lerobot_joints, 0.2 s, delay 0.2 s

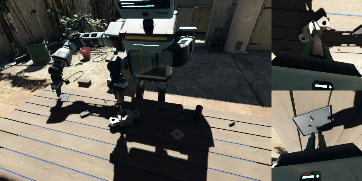R joints 85 91 -88 91 -103 59 -103, 366 -656 37, 6 -19 -98, 94 33 -1, 12. L joints 120 -2 -99 78 -83 83 69, 474 -85 180, -1 0 -100, -17 -99 0, 33. Torso joints 423. Base. Camera 1108 221 690, -79 -26 -55, -28 96 -4
{"right_j1.pos": 85.3, "right_j2.pos": 91.0, "right_j3.pos": -88.4, "right_j4.pos": 90.7, "right_j5.pos": -102.7, "right_j6.pos": 59.2, "right_j7.pos": -103.1, "right_grip.pos": 11, "left_j1.pos": 120.4, "left_j2.pos": -2.4, "left_j3.pos": -98.6, "left_j4.pos": 77.6, "left_j5.pos": -82.6, "left_j6.pos": 82.8, "left_j7.pos": 69.3, "left_grip.pos": 30, "t1.pos": 423.0, "forward.pos": 0.0, "left.pos": 0.0, "turn_left.pos": 0.0}

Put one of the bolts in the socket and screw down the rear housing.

{"right_j1.pos": 85.4, "right_j2.pos": 90.9, "right_j3.pos": -88.3, "right_j4.pos": 90.6, "right_j5.pos": -102.7, "right_j6.pos": 59.2, "right_j7.pos": -103.1, "right_grip.pos": 11, "left_j1.pos": 119.9, "left_j2.pos": -2.4, "left_j3.pos": -98.9, "left_j4.pos": 77.6, "left_j5.pos": -82.9, "left_j6.pos": 82.2, "left_j7.pos": 69.3, "left_grip.pos": 21, "t1.pos": 422.8, "forward.pos": 0.0, "left.pos": -0.1, "turn_left.pos": 0.0}
